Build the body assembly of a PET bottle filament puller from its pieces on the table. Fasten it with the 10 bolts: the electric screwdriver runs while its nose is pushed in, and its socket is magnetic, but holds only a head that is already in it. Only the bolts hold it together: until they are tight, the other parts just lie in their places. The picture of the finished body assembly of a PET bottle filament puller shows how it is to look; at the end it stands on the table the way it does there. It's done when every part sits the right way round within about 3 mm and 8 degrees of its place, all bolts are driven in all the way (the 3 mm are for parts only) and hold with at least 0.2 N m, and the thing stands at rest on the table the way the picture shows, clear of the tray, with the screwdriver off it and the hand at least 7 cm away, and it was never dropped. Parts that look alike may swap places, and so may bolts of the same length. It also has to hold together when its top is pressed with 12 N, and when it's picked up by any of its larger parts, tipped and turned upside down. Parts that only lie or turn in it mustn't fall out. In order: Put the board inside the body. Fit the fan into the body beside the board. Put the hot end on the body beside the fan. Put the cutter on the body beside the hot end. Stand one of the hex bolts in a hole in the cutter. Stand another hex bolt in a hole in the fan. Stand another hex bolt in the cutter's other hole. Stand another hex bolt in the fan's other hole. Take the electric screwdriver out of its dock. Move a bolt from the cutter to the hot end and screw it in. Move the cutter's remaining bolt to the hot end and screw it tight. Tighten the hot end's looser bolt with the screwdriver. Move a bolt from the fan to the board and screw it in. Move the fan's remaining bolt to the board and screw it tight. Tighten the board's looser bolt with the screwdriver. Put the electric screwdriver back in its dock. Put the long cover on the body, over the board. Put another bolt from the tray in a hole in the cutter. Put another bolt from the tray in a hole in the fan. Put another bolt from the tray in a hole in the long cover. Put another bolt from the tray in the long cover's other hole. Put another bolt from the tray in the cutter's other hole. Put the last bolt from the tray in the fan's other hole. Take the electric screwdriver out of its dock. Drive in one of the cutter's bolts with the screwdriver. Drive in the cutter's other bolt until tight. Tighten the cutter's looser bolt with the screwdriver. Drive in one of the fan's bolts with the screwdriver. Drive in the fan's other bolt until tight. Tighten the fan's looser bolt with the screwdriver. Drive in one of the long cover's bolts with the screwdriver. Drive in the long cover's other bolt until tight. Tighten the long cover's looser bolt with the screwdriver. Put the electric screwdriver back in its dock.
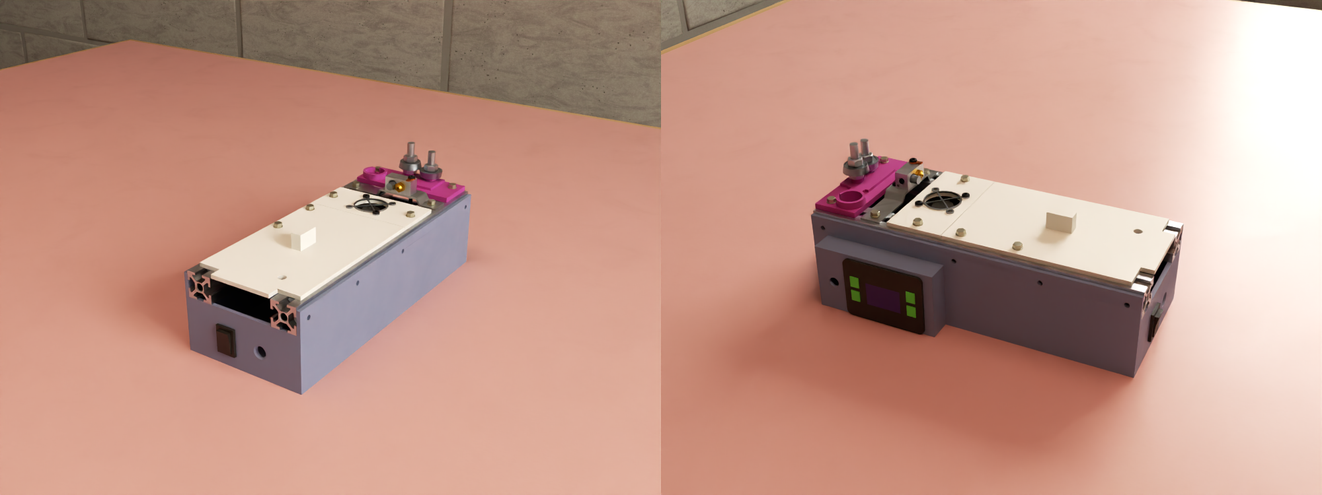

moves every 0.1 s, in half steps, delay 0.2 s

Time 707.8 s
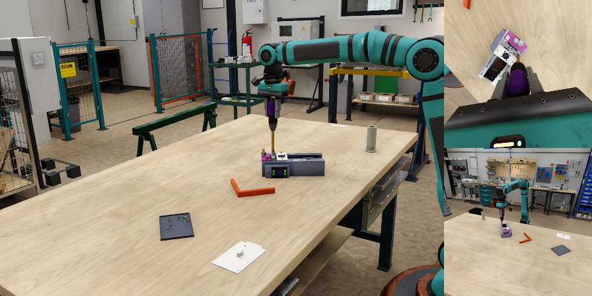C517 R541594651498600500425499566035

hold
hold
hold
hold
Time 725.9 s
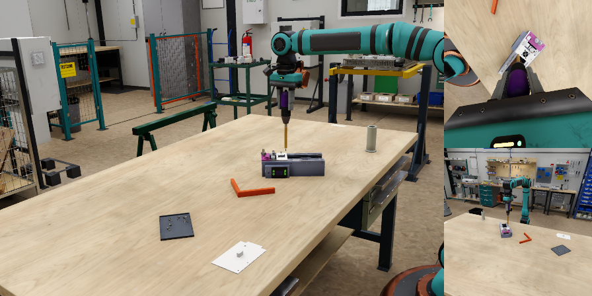C517 R552584635499600499431500573035

R534532509500570500500
R524546505500548500500
R512556501500526498500
R504558499
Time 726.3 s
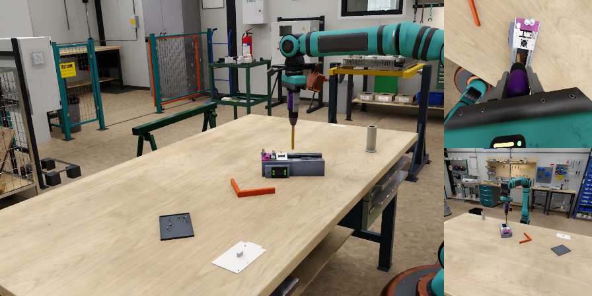C517 R559587637498600500475500597035

R501556496
R503542496
R503522496
hold
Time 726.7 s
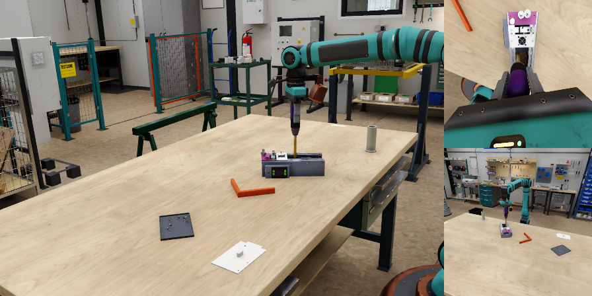C517 R561597638499600500486500599035

hold
hold
hold
hold
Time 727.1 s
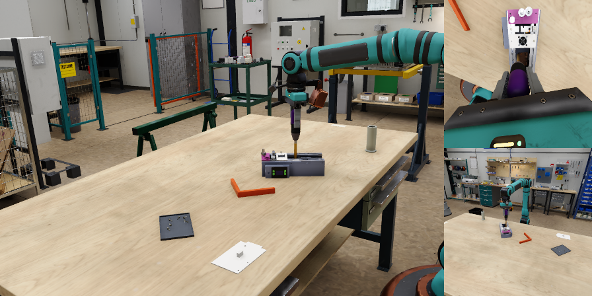C517 R561601638499600500486500599035

hold
hold
hold
hold
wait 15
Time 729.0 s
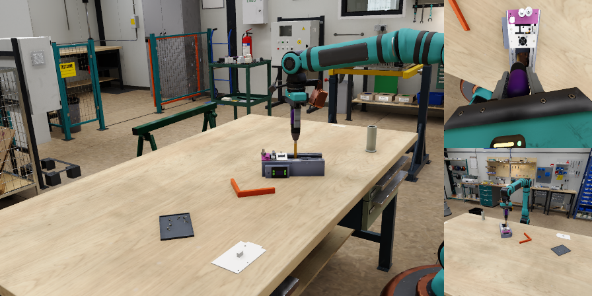C517 R561601638499600500486500599035

hold
hold
hold
hold
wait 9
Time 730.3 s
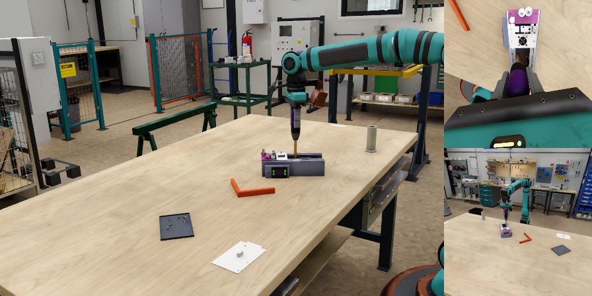C517 R561601638499600500486500599035

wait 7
R502502500
R502510500
R502516502
R502516502
R502512502
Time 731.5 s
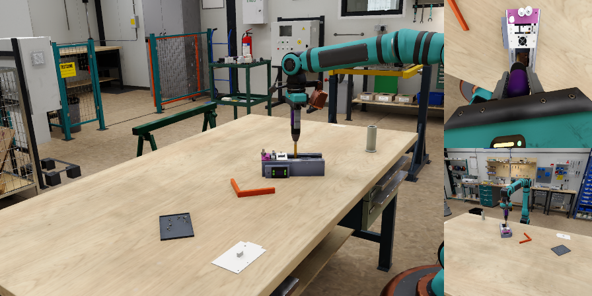C517 R561602638499600500486500599035

R502508500502502500500
R502504500
R502502498
hold
